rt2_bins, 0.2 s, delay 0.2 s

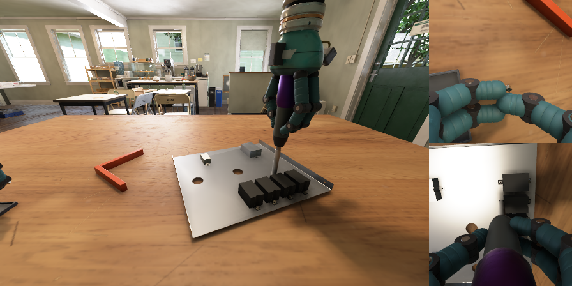R 486 -134 150, 1 -1 -100, -94 -35 0, 19, tips 0 -19 145, 12 17 146, -12 19 147. L 400 362 59, 22 -37 -90, -15 -93 35, 0, tips 0 5 129, 12 -4 130, -12 -3 130. Base. Head 0 24. Camera 194 0 238, 91 0 -41, 0 -100 0

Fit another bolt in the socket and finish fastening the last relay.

0 128 129 128 128 128 128 246 128 128 128 128 128 128 128 128 128 134 112 132 116 122 116 255 128 128 128 128 128 128 128 128 128 128 128 128 128 128
